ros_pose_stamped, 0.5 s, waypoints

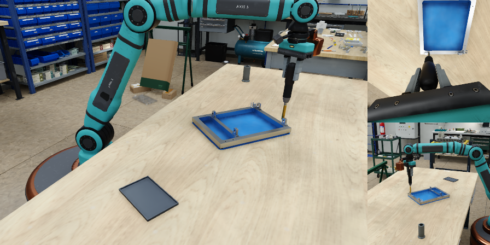R 863 120 219, -1 -1 -100, -82 57 0, 35. Base. Camera 826 -944 518, -30 85 -44, 94 33 0
pose: {position: {x: 0.8632, y: 0.1200, z: 0.2190}, orientation: {x: 0.464, y: -0.886, z: 0.003, w: 0.006}}
gripper: {position: 0.0348}
base: {forward: 0.0000, left: 0.0000, turn_left: 0.000}

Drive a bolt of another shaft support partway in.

pose: {position: {x: 0.8637, y: 0.1193, z: 0.2144}, orientation: {x: 0.468, y: -0.884, z: 0.002, w: 0.009}}
gripper: {position: 0.0000}
base: {forward: 0.0000, left: 0.0002, turn_left: -0.001}
